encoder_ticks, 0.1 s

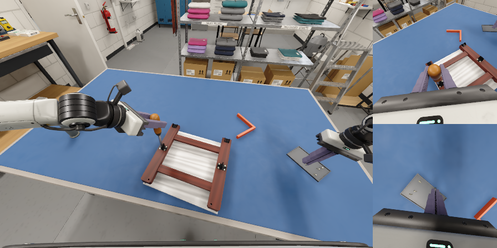R joints 70 79 -93 78 -79 65 -158, 408 -528 44, 4 16 -99, 46 87 16, 2. L joints 96 58 -108 126 -124 38 -139, 492 101 210, 52 -49 -70, -69 -72 0, 35. Torso joints 380. Base. Camera 147 0 587, 66 0 -75, -1 -100 0
2844,2950,987,2935,1153,2788,253,2,3142,2702,817,3479,640,2485,466,35,380,0,0,2048

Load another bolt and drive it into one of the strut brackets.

2852,2939,968,2920,1291,2800,314,0,3132,2701,814,3475,628,2478,472,0,381,0,0,2048
